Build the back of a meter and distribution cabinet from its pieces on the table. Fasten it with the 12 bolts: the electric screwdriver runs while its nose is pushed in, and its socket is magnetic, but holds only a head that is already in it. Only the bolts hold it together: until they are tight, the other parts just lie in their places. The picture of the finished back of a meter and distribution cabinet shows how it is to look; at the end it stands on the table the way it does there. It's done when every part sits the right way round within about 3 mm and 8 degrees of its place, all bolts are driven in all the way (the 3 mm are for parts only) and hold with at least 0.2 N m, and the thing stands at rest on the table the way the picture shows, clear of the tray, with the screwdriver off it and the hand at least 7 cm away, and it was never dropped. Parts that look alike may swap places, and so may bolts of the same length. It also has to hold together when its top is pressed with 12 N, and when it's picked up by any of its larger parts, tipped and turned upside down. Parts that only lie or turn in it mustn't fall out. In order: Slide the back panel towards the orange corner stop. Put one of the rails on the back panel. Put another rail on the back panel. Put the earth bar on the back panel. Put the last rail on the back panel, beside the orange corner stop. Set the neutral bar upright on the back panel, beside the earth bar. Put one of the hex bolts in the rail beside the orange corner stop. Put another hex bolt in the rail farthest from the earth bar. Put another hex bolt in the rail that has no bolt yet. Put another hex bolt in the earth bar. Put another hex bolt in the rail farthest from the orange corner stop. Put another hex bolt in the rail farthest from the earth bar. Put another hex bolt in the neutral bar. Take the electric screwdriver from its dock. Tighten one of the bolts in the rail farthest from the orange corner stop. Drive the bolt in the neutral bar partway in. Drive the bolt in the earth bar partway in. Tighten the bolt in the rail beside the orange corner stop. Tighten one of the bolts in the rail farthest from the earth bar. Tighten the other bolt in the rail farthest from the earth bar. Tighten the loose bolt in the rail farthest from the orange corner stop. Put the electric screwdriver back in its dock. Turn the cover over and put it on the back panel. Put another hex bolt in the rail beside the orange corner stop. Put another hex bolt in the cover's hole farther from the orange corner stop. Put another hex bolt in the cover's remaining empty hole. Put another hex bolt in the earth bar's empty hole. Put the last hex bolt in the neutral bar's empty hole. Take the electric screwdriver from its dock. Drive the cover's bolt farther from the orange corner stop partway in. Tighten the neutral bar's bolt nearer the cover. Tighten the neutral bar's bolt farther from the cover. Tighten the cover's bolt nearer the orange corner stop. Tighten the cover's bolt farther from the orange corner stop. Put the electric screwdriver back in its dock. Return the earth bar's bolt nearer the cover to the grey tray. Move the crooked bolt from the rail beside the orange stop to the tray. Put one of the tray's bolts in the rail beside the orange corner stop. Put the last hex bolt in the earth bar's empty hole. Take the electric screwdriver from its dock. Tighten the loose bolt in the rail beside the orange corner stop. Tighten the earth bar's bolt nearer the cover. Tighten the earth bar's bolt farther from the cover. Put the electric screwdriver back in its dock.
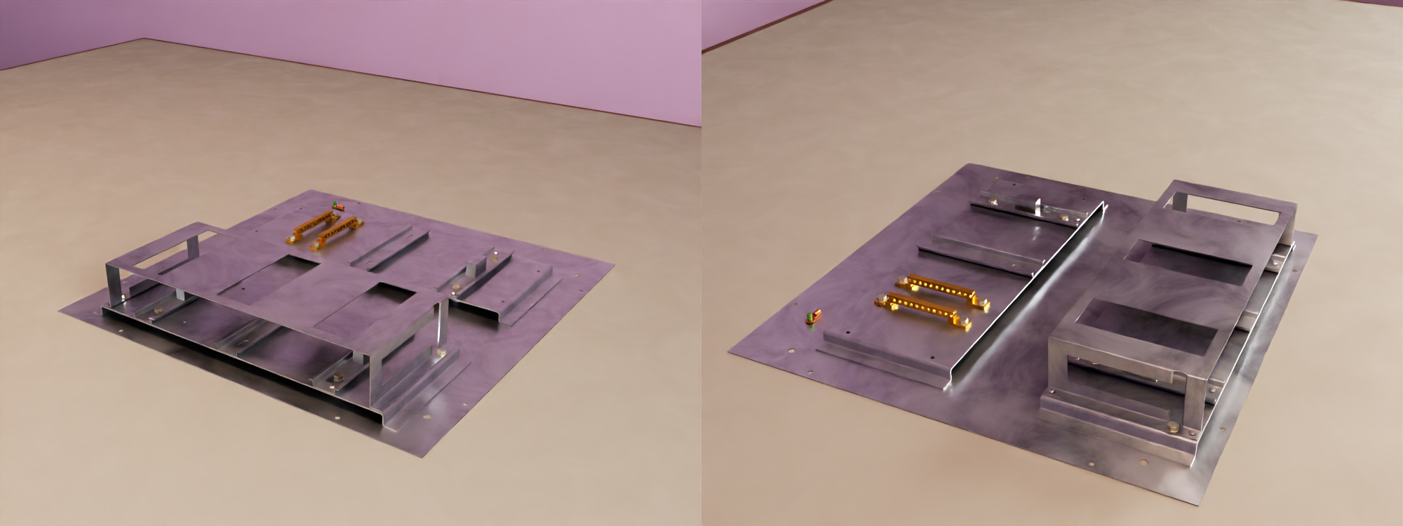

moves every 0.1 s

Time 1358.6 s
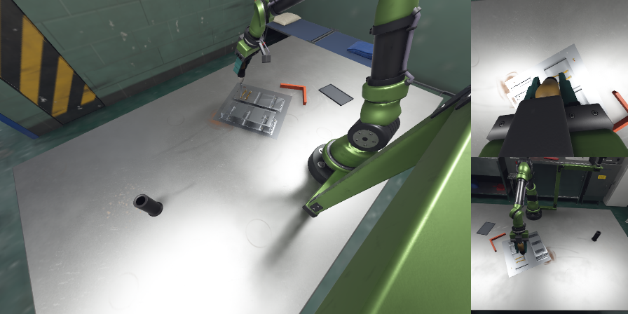C559 R504595420471591528566498575037e564511348

hold
hold
hold
hold
hold
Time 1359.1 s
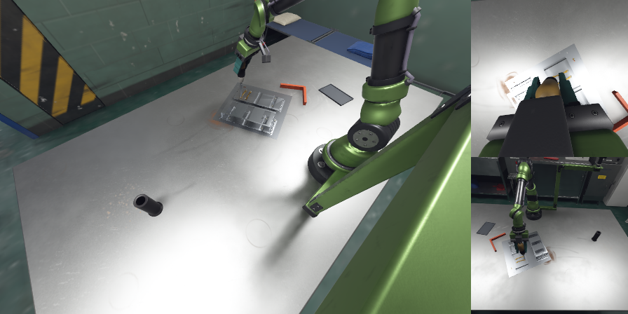C559 R504595420471591528566498575037e564511348

hold
hold
hold
hold
hold
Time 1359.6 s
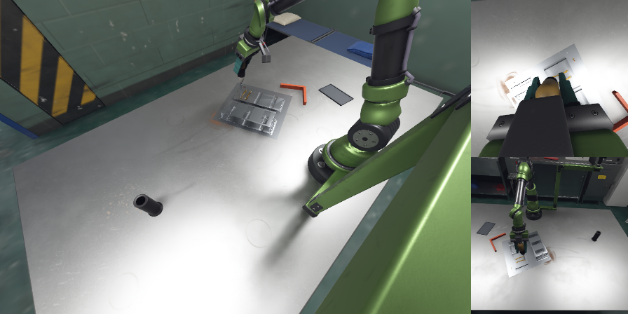C559 R504595420471591528566498575037e564511348

hold
hold
hold
hold
hold
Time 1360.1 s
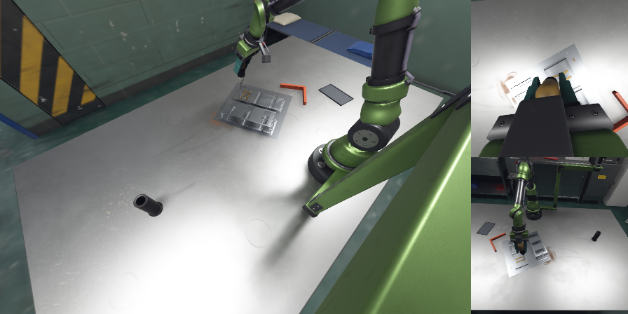C559 R504595420471591528566498575037e564511348

hold
hold
hold
hold
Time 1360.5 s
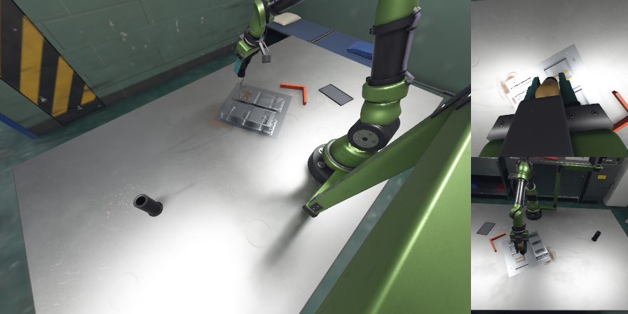C559 R504595420471591528566498575037e564511348

hold
hold
hold
hold
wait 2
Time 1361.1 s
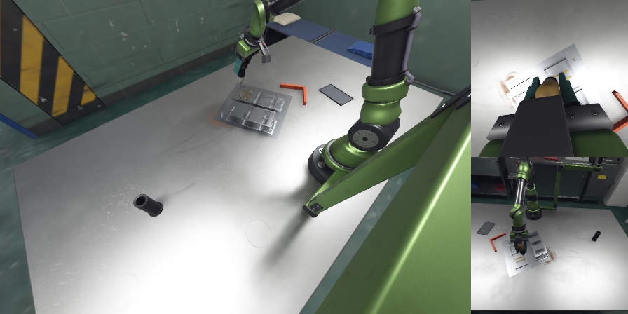C559 R504595420471591528566498575037e564511348

hold
hold
hold
hold
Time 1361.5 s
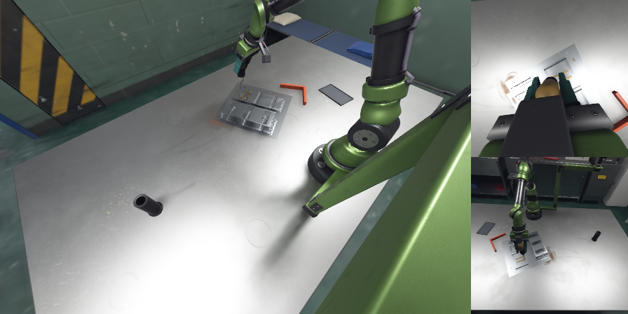C559 R504595420471591528566498575037e564511348

hold
hold
hold
hold
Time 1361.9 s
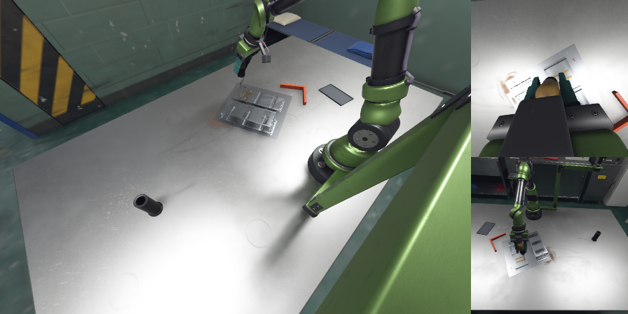C559 R504595420471591528566498575037e564511348

hold
hold
hold
hold
hold
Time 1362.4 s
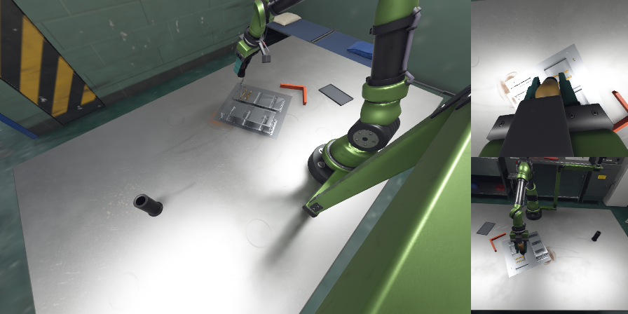C559 R504595420471591528566498575037e564511348

hold
hold
hold
hold
hold
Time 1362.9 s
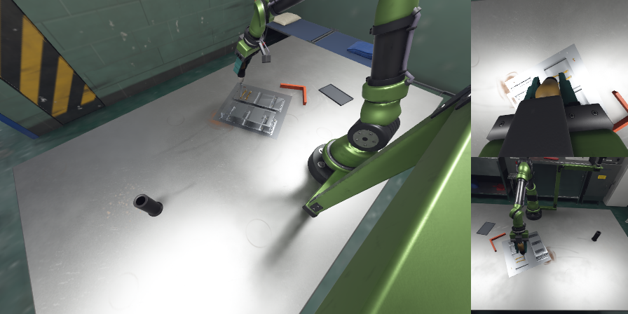C559 R504595420471591528566498575037e564511348

hold
hold
hold
hold
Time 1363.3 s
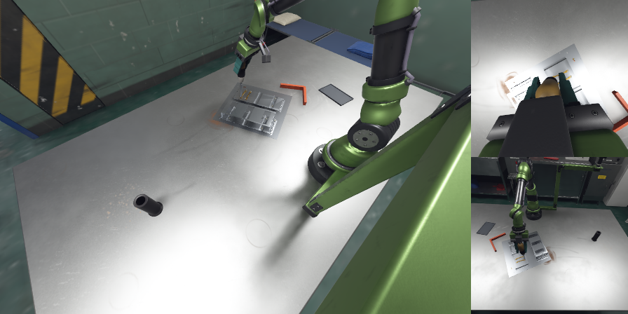C559 R504595420471591528566498575037e564511348

hold
hold
hold
hold
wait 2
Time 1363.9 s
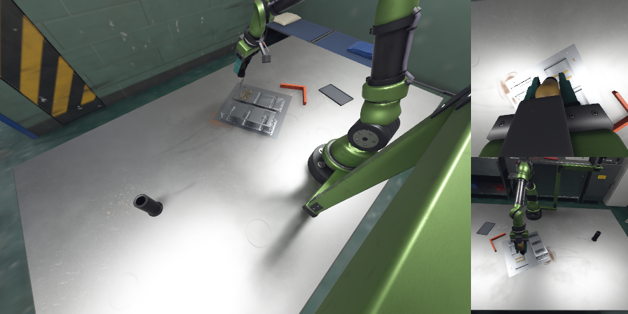C559 R504595420471591528566498575037e564511348

hold
hold
hold
hold
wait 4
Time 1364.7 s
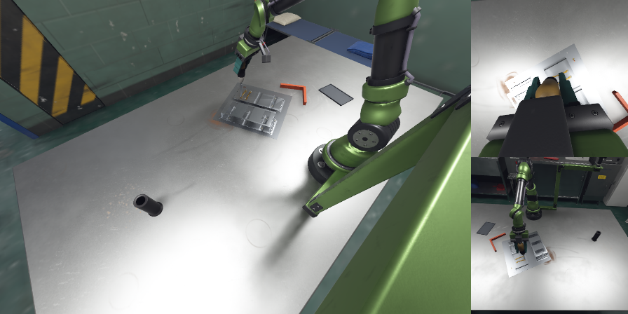C559 R504595420471591528566498575037e564511348

hold
hold
hold
hold
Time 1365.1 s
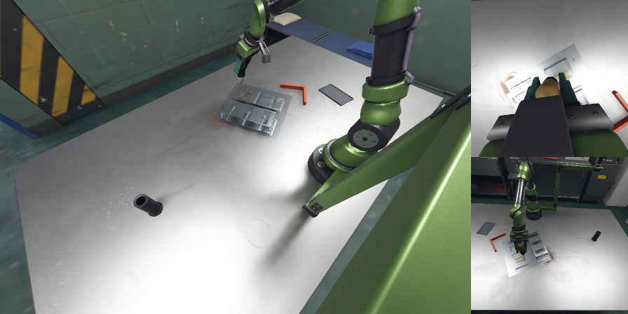C559 R504595420471591528566498575037e564511348

hold
hold
hold
hold
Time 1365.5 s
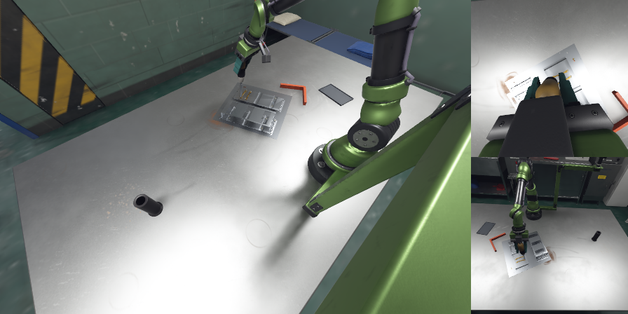C559 R504595420471591528566498575037e564511348

hold
hold
hold
hold
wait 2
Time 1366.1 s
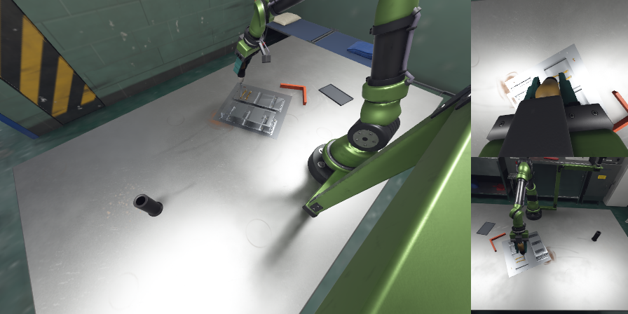C559 R504595420471591528566498575037e564511348

hold
hold
hold
hold
hold
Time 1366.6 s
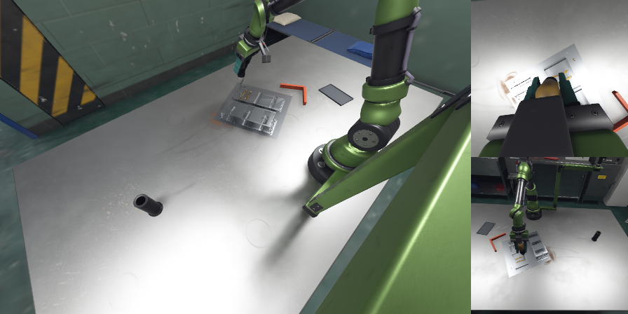C559 R504595420471591528566498575037e564511348

hold
hold
hold
hold
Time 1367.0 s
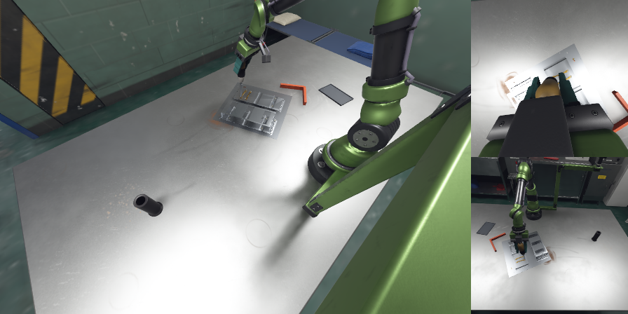C559 R504595420471591528566498575037e564511348

hold
hold
hold
hold
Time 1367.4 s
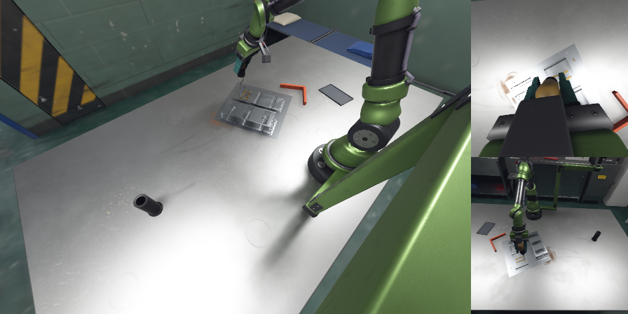C559 R504595420471591528566498575037e564511348

hold
hold
hold
hold
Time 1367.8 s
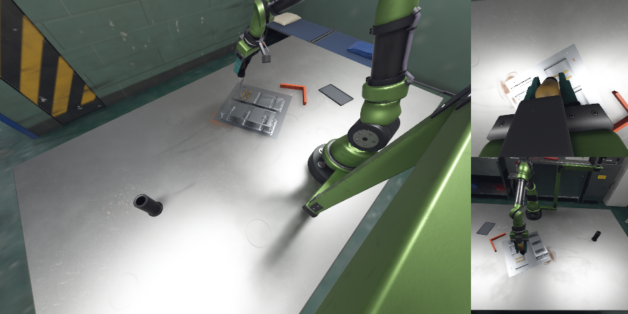C559 R504595420471591528566498575037e564511348

R501500500
hold
R502499500
hold
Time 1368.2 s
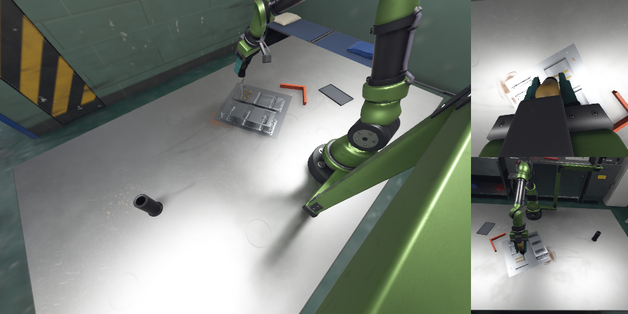C559 R504595420471591528566498575037e565511348

R502499500
R502499500
R502499500
hold
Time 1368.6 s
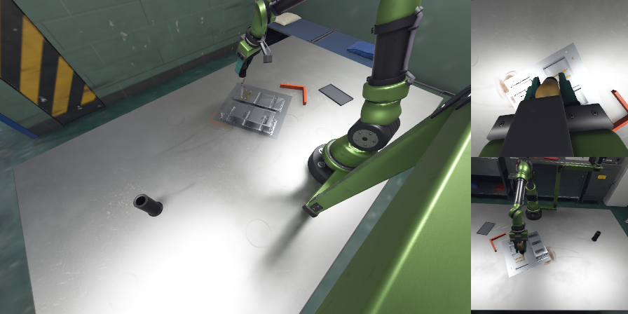C559 R505595420471591528566498575037e565511348

R501499500
hold
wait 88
R500499499
hold
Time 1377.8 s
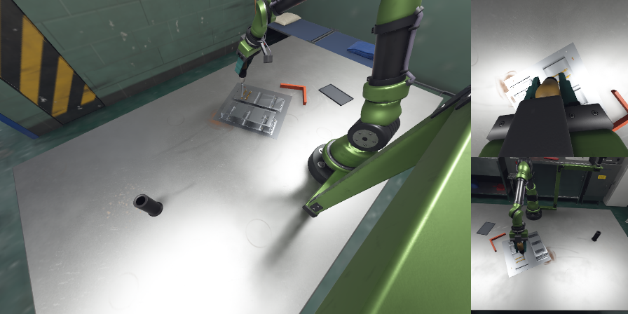C559 R505595420471591528566498575037e565511348

hold
R500500500
R500501500
hold
hold
